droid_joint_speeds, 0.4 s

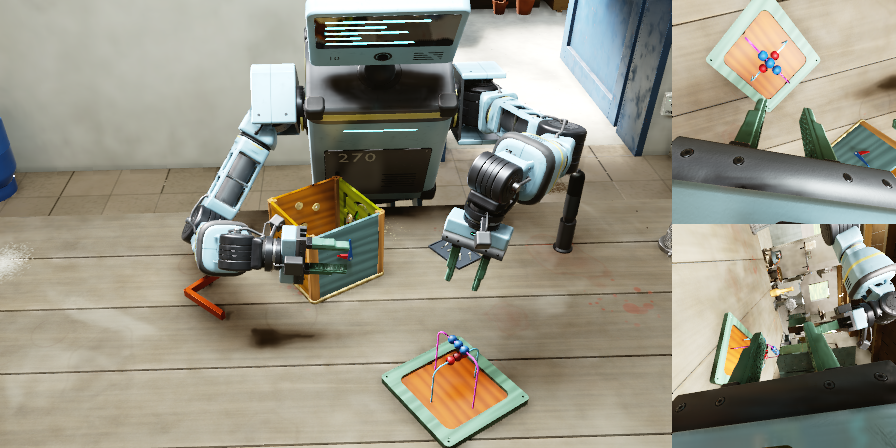R joints 68 31 -23 98 -64 70 -147, 527 -98 217, -1 99 -11, 0 11 99, 46. L joints 129 21 -81 63 97 -94 19, 640 120 251, 7 -18 -98, -43 -89 14, 40. Torso joints 356. Base. Camera 1606 -111 1049, -82 0 -57, 2 100 -2

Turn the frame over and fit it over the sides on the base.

[0.02, 0.00, 0.01, 0.03, -0.04, -0.05, 0.05, 0.58, 0.02, -0.31, -0.17, -0.53, -0.06, -0.07, 0.90, 0.64, -0.011, 0.000, 0.000, 0.000]
